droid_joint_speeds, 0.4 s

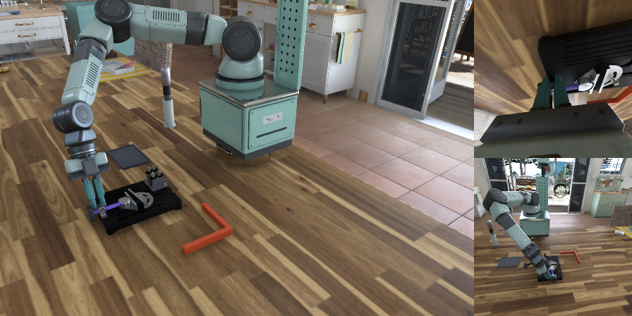R joints 32 77 51 92 -48 35 -59, 521 71 43, 1 42 -91, -100 2 -1, 11. Camera 705 935 613, -51 -71 -47, -81 58 1

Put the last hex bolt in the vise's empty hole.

[0.00, 0.00, 0.00, 0.00, 0.00, 0.00, 0.00, 0.73]
